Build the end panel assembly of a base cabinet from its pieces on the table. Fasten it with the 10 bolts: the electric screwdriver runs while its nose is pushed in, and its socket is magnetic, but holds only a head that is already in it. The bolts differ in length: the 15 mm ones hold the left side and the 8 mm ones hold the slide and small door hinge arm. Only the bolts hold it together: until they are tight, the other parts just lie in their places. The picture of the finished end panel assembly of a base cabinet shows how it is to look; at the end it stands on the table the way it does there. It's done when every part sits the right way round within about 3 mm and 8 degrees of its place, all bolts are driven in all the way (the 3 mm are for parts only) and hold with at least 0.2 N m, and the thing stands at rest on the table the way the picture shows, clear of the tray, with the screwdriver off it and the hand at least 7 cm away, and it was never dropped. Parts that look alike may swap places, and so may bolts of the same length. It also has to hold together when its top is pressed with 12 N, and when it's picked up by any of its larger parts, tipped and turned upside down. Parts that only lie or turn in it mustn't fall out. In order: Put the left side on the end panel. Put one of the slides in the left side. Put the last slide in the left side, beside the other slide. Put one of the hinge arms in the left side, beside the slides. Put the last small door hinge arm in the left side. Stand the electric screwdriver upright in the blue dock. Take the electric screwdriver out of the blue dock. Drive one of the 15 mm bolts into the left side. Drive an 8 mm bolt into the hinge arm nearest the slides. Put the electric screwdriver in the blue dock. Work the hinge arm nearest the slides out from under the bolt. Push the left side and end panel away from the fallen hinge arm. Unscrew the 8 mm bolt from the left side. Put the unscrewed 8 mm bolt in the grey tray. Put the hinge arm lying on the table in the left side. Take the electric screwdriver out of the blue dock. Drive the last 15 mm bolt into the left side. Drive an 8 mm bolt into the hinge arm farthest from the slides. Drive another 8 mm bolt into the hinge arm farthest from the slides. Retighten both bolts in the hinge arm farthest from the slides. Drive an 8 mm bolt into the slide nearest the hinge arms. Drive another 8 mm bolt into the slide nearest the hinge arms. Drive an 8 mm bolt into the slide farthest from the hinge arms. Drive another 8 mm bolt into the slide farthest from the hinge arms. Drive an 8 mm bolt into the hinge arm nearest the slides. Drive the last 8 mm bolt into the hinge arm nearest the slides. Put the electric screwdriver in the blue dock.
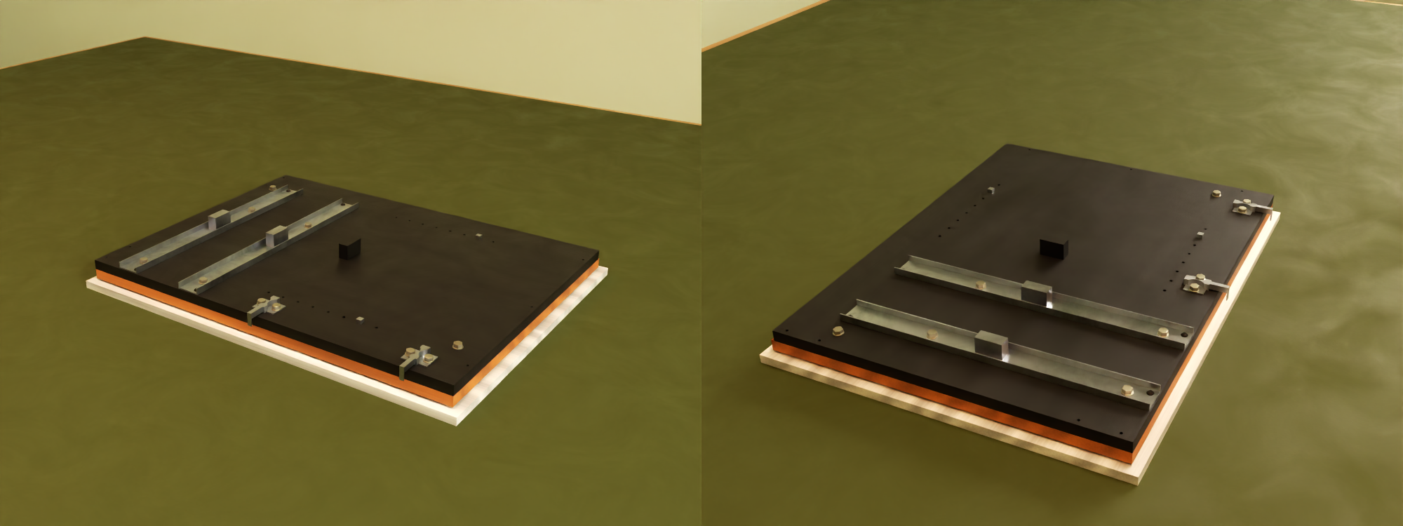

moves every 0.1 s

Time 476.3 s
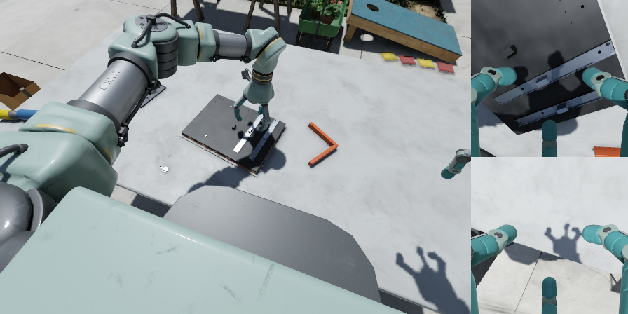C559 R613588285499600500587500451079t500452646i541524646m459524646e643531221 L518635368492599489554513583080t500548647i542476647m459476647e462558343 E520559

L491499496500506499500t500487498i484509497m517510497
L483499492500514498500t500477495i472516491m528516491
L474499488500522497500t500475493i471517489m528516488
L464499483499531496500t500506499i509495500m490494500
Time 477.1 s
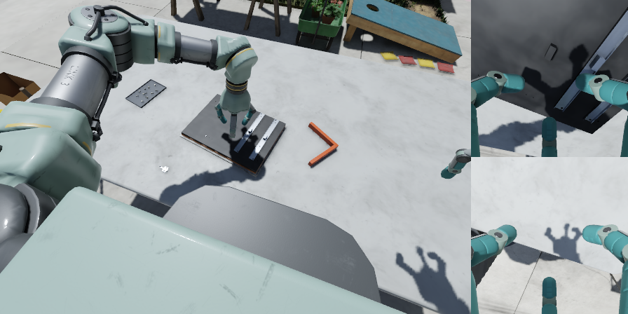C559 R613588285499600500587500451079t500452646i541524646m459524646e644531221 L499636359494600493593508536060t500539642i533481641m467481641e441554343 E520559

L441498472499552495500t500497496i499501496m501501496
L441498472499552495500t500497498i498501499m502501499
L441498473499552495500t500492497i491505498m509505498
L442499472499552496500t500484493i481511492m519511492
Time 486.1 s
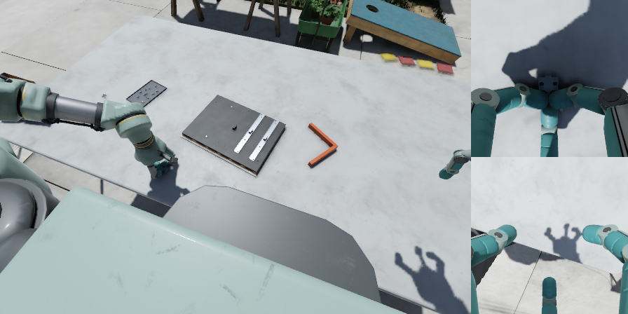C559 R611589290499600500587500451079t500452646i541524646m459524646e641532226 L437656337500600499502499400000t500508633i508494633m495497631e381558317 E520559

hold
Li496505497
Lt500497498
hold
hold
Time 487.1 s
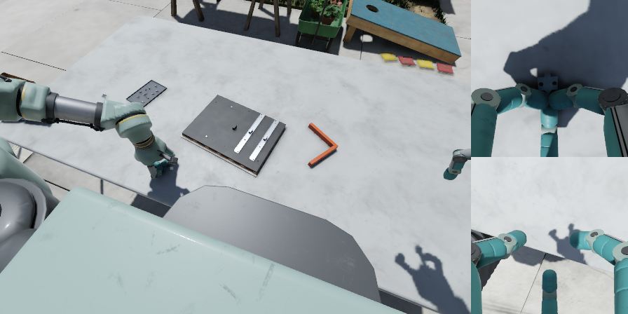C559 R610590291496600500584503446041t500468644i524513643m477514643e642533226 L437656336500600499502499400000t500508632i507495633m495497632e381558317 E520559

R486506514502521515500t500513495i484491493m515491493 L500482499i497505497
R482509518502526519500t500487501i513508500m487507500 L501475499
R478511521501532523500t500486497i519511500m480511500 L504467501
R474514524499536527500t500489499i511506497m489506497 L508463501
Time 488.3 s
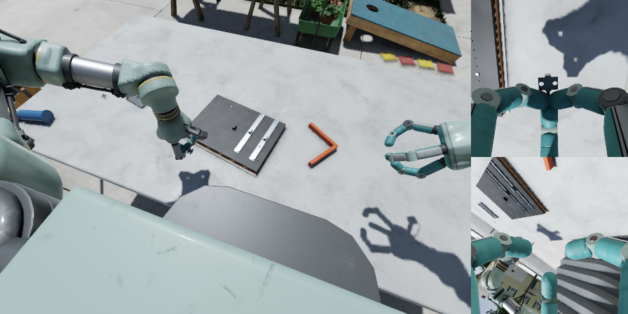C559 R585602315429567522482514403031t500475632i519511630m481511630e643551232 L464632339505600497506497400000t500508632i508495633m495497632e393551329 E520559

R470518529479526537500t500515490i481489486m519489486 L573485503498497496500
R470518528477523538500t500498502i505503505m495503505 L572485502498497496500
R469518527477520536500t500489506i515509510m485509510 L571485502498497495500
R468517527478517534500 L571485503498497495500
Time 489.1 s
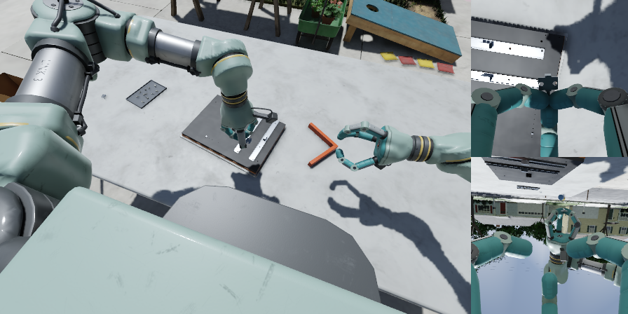C559 R565611331409524533460455420040t500472633i524514633m476514633e636573246 L507623341513599494512492401000t500508632i508495633m495497632e429550346 E520559

R460510517 L567485504499497495500
R461508514 L563487504499497496500
R466506512 L555489503499497496500
R471505509 L546490502499498497500
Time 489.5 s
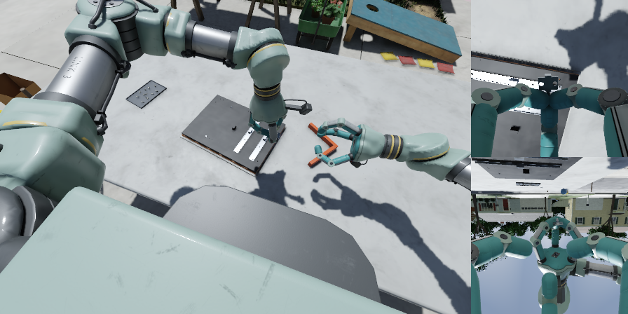C559 R555614336408520534461451422040t500472633i524514633m476514633e632578253 L525620342517598493515490402000t500508632i508495633m495497632e446550349 E520559

R477503507 L535492501
R483502505 L524494501499499498500
R489500502 L514496501
L507497500
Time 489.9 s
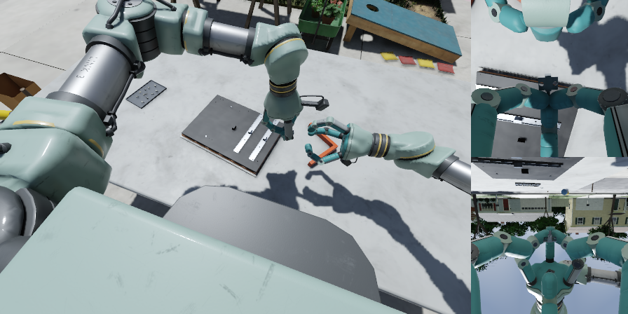C559 R549615338408520534461451422040t500472633i524514633m476514633e630580256 L534618343519598492516489402000t500508632i508495633m495497632e453550349 E520559

hold
hold
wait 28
R498499500t500504499i498498499m502499499
R497499501t500509497i490494495m509495495
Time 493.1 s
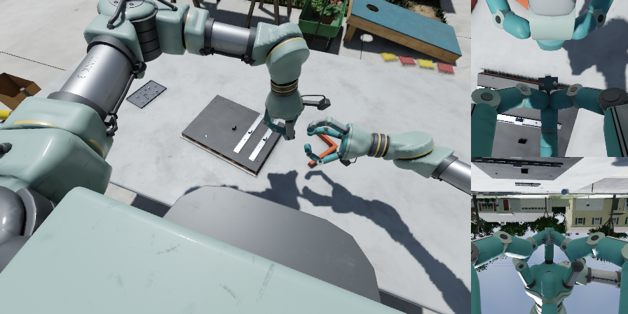C559 R549615338408520534460451422039t500473632i524514633m476514633e630580256 L535618343519598492516489402000t500508632i508495633m495497632e454550349 E520559

R494500502501499500500t500514494i484490490m516491490
R490500503502499500500t500518490i477487483m523487483
R487501504503499500500t500514492i483491488m517490488
R484501504503499500500t500513494i486492491m515491491
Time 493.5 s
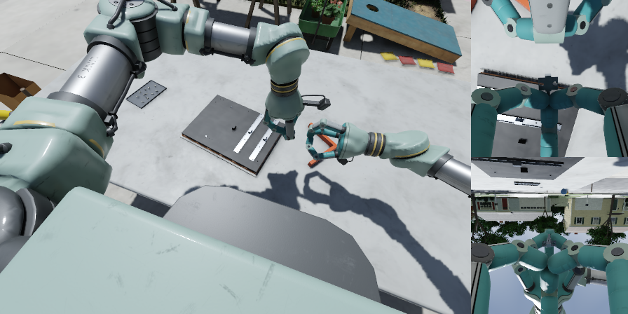C559 R547615339408520533461452421001t500490624i507503622m493503622e629581258 L535618343519598492516489402000t500508632i508495633m495497632e454550349 E520559

R484502504503499499500t500509498i489495496m511494497
R484502504t500492508i508506510m491505510
R486501503502499499500
R487501503 Li497505496
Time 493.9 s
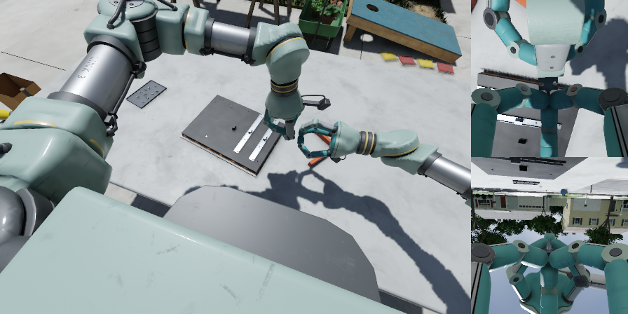C559 R543616340408520533462454420009t500486631i510506630m490506630e627583260 L535618343519598492516489402000t500508632i508495633m495497632e454550349 E520559

R489500503m495503503
R491500502
R494500501
Li497505497
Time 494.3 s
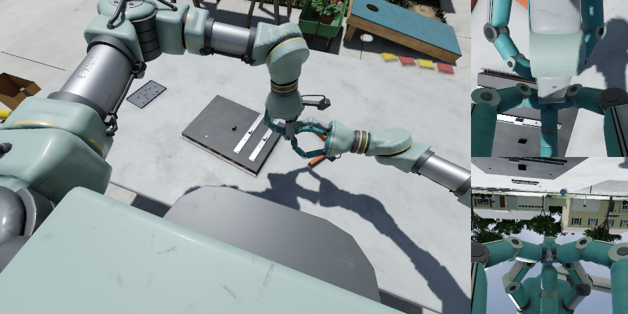C559 R540617341408520533462455419019t500482633i515509633m485508632e626584262 L535618343519598492516489402000t500508632i508495632m495497632e454550349 E520559

hold
hold
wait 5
Rt500506500i496497500m504498500
hold
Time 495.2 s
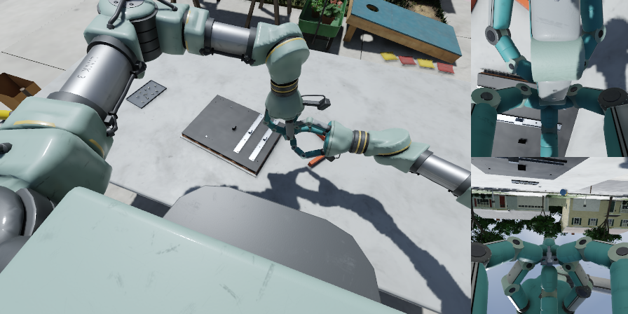C559 R540617341408520533462455419015t500485633i514508633m486508633e625584262 L535618343519598492516489402000t500508632i508495632m495497632e454550349 E520559

Ri495497500m504498500
Rt500505500i495497500m505498500
Rt500505500i495498500m504498500
Rt500505500i495498500m504497500
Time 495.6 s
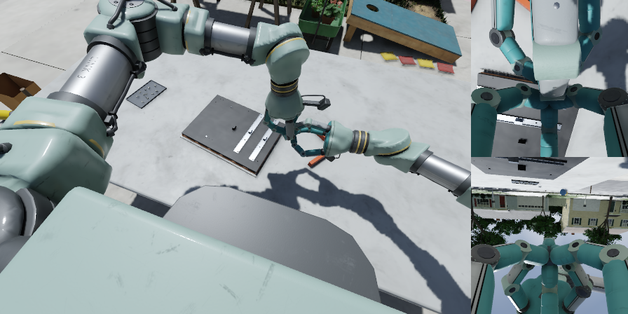C559 R540617341408520533462455419004t500491633i508505633m491506633e625584262 L535618343519598492516489402000t500508632i508495632m495497632e454550349 E520559

Ri495497500m500499500
Rt500501498i497498497m503498497
Rt500503497i495497495m506497495
Rt500504496i494497494m508496494
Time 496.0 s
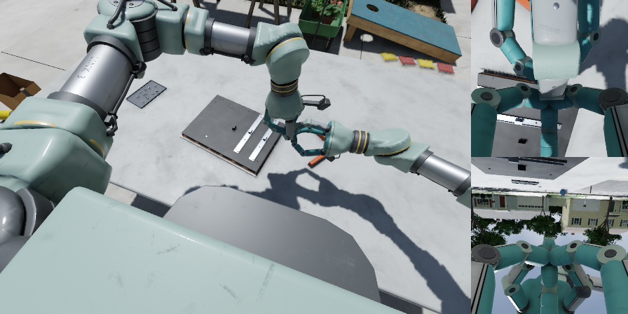C559 R540617341408520533462455419002t500492632i507504632m491505632e625584262 L535618343519598492516489402000t500508633i508496632m495497632e454550349 E520559

hold
hold
Ri495497496
hold
hold
hold
hold
Lm501501499
Rm506496496
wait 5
Lt500498499i498503498
Lt500499500i500501500m501500500
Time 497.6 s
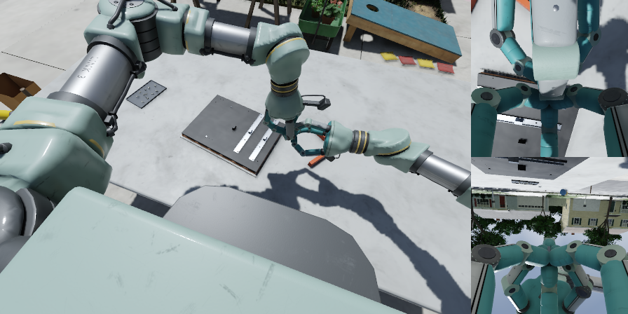C559 R540617341408520533462455419002t500492632i507504632m491505632e625584262 L535618343519598492516489402000t500508633i508496632m495497632e454550349 E520559

Lt500501500i501499500m499499500
Lt500503500i502499500m497499500
Lt500504500i503498500m496498500
hold
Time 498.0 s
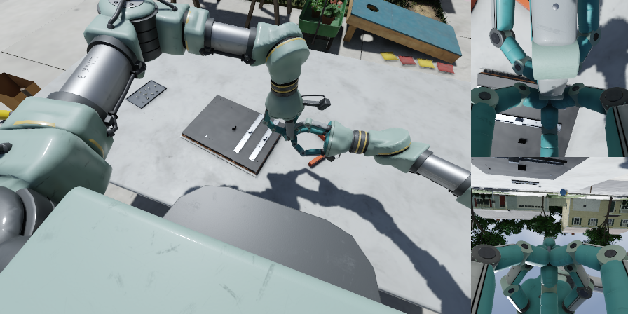C559 R540617341408520533462455419002t500492632i507504632m491505632e625584262 L535618343519598492516489402002t500510633i509495632m494496632e454550349 E520559

Li501499500m497498500
hold
Lm498499501
L499497499
L498495500t500503500i503499500m496498501
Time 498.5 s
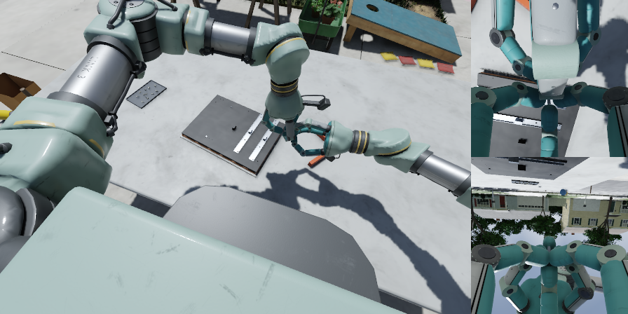C559 R540617341408520533462455419002t500492632i507504632m491505632e625584262 L535618343519598492516489402008t500512633i511493633m490494632e454550349 E520559

L498493500499500499500m497498500
L497492501497500497500t500506500i505497500m494497500
L496492502493499493500t500505500i505497500m495497500
L495494503489499490500t500505500i505497500m495497500
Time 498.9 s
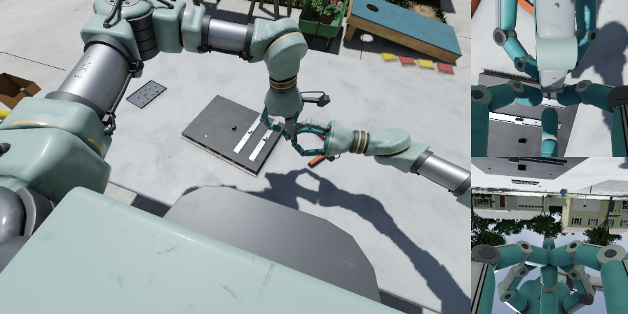C559 R540617341408520533462455419002t500492632i507504632m491505632e625584262 L535616343521597489516486402019t500518633i515491633m485492632e452550349 E520559

R498499499502500500500 L494496504485499487500t500506500i506497500m494497500
R498499500507499498500 L494497504482499485500m496497500
R498499500517496494500 L494497504481499484500t500505500i505497500m495497500
R499498500530493489500m507497495 L495497504483499485500i503498500
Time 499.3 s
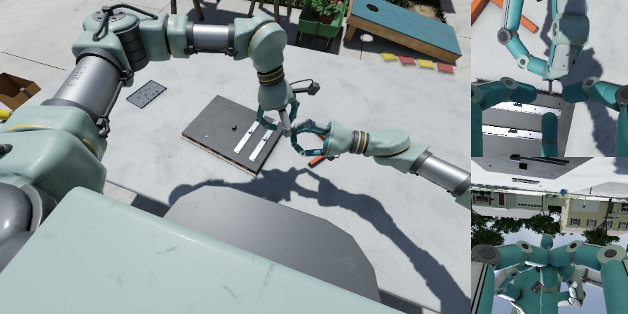C559 R539617341408519533462458418002t500492632i507504632m491505632e625585262 L534615344533591476514470406030t500523633i520489633m480489632e444557348 E520559

R499498499544491485500 L496497504486499488500
R500499498554489481500e495513496 L497498502490500491500
R500499499560488479500
R500498499562487478500
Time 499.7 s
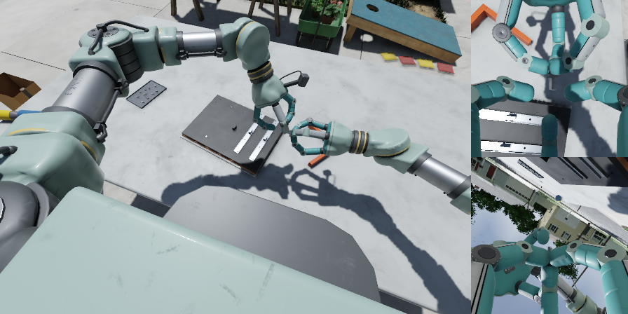C559 R540617341408519533469512406002t500492632i507504632m491505632e624588260 L533615345544582463509454411035t500525633i522487633m477487633e439563347 E520559

R499498500563487478500
R499499499564486478500
R500499499564486478500m506496496
R500498499564486478500
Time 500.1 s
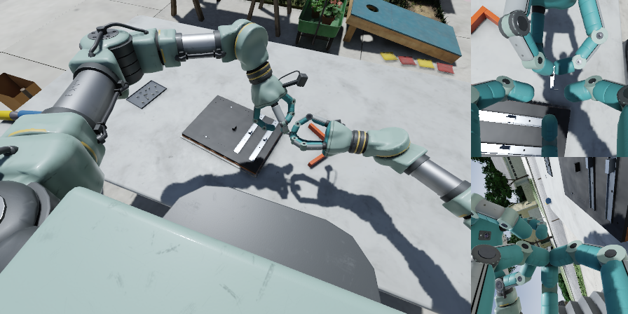C559 R539617341407520532492573432002t500492632i507504632m491505632e622594258 L533615345545581462509454412035t500525633i522487633m477487633e439564347 E520559

R500499499564487478500
R499499499564487478500
R499499499564487478500
R499499499564487478500e493512499
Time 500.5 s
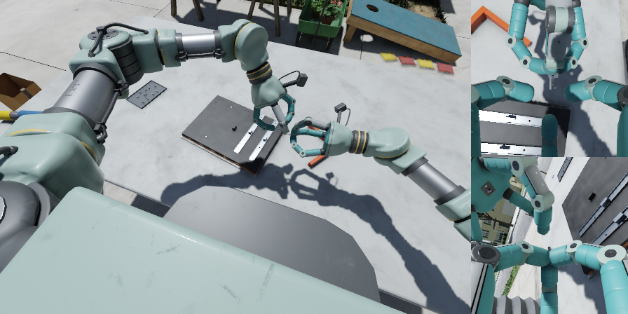C559 R539617341407520532518598492002t500492632i507504632m491505632e620598257 L533615345545581462509454412035t500525633i522487633m477487633e439564347 E520559

R499499499562487479500
R499499500557488480500
R499499499546490484500
R499498500533493489500
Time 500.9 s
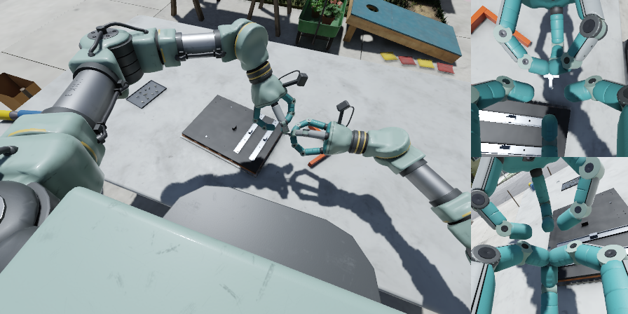C559 R539617341407519533533582546002t500492632i507504632m491505632e619601256 L533615345545581462509454412035t500525633i522487633m477487633e439564347 E520559

R500498499519496493500
hold
hold
hold
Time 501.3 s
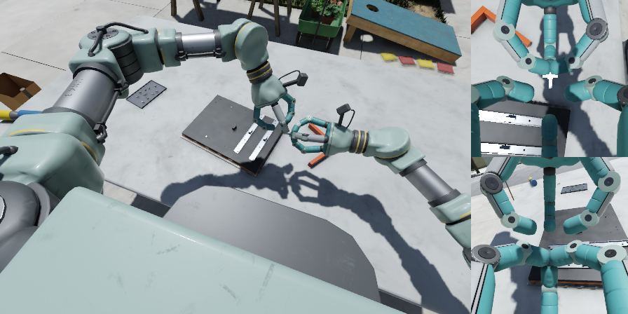C559 R539617341408520533537567564002t500492632i507504632m491505632e618602256 L533615345545581462509454412035t500525633i522487633m477487633e439564347 E520559

R499499499
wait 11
Ri496497497
Lt500497500i497502500m503502500
L500499499t500496499i497502499m503502499
L500500498500500501500t500495498i495503498m505503498
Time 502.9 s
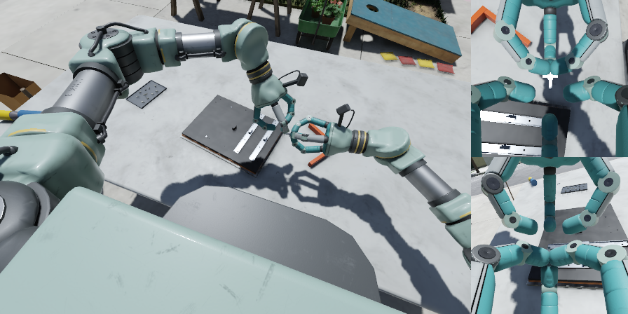C559 R539617341408520532537567564002t500492632i507504632m491505632e618602256 L533615345545581462509454412031t500523633i521488632m479488632e439564347 E520559

L501501497t500495498i494503497m505503497
L502502497i497502498m503502498
L502503496500500501500t500497499i497502498m503502498
L502503496499500502500i499501500m501501500
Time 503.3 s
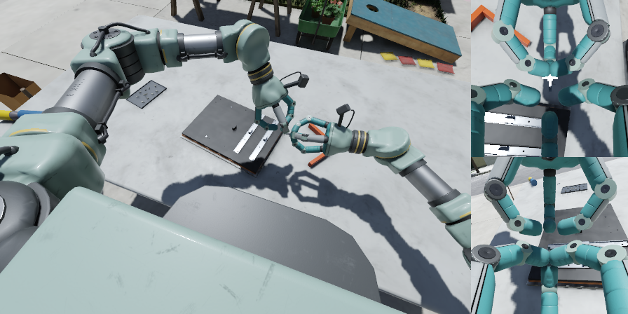C559 R539617341408520533537567564002t500492632i507504632m491505632e618602256 L534616344544581462509454412021t500519631i516491630m483491630e440564347 E520559

L502504496t500498500i497501500m503501500
L502504496t500497500i497501500m503501500
L502505496500501501500i497502499m503502499
L503506496t500497499i497502499m503502499
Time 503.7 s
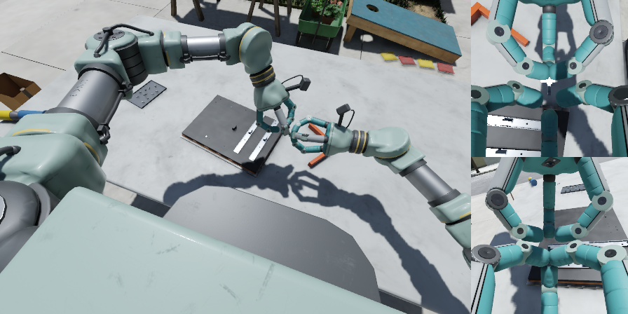C559 R539617341408520533537567564002t500492632i507504632m491505632e618602256 L534617343543582461510453412016t500516631i514492630m486492630e441564347 E520559

L503507496t500497499i497502499m503502499
L503507496
L503506496t500498500i498501500m502501500
L502504497t500498500i498501500m502501500
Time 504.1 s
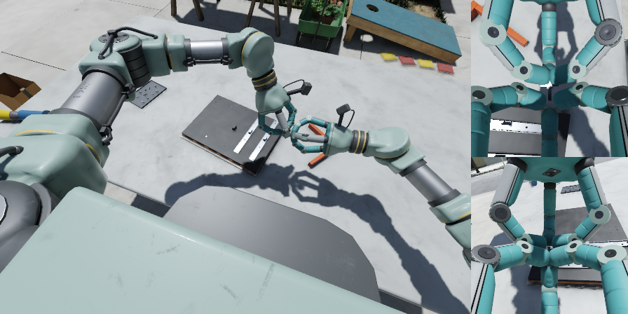C559 R539617341408520533537567564002t500492632i507504632m491505632e618602256 L535620342542582461510453412009t500513630i511494629m489494629e443566347 E520559

Lt500498500
Lt500498500i498501500m502501500
Lt500498500i498501500m502501500
Lt500498500m502501500
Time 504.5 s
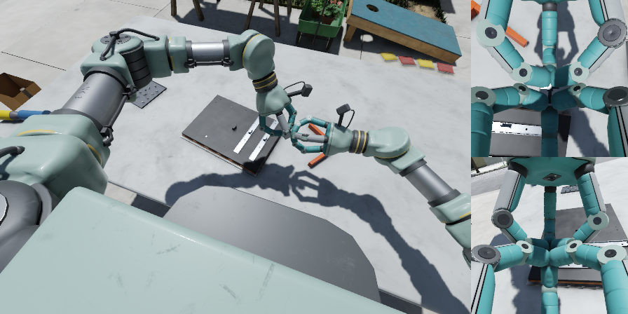C559 R539617341408520533537567564002t500492632i507504632m491505632e618602256 L536620342542582461510453412005t500511630i509495629m491495629e443566347 E520559

Lt500498500i498501500m502501500
Ri496498497m507496495 Lt500498500
Lt500499500i500501500m499500501
Rm506497496 Lt500499501i500501501m498499502
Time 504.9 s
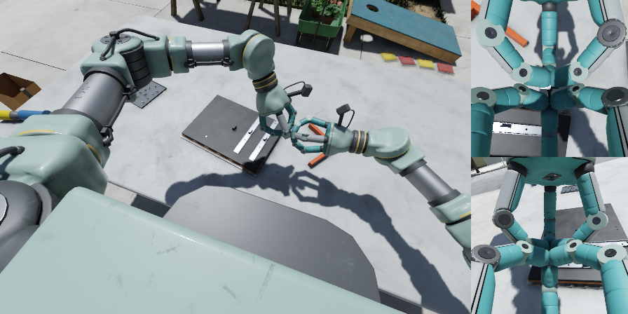C559 R539617341408520533537567564002t500492632i507503632m491505632e618602256 L536620342542582461510453412003t500510631i509494630m492496629e443566347 E520559

Li500501500m499499501
Rm506496496 Lt500499500i499501500m500500501
Rm507496495 Lt500498499i498502499m501501500
Ri495499497
Li498502499m501501500
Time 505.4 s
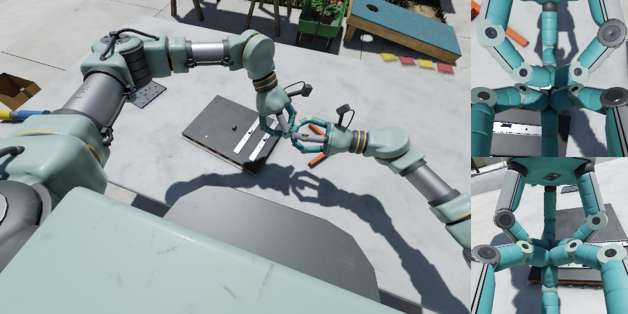C559 R539617341408520532537567564002t500492632i507503632m491505632e618602256 L536620342542582461510453412003t500509631i509495631m492495630e443566347 E520559

Rm506496496 Lm501500500
Li497502499
hold
hold
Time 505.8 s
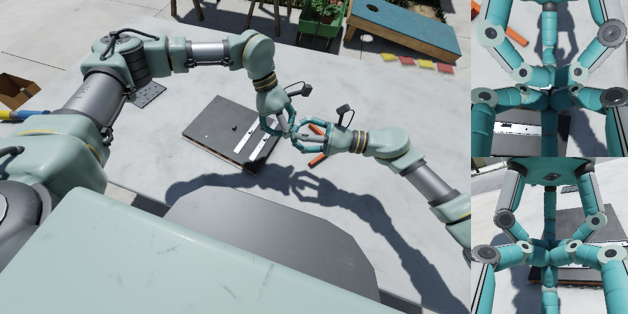C559 R539617341408520532537567564002t500492632i507504632m491505632e618602256 L536620342542582461510453412002t500509631i508495631m492496630e443566347 E520559

Lt500498499
hold
Lm501501499
Li498502498
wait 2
Ri496498497m506497496 Lm501500500
Rt500502499i498499499m503498498
Rt500499500i501500500m499500500 Lt500498500
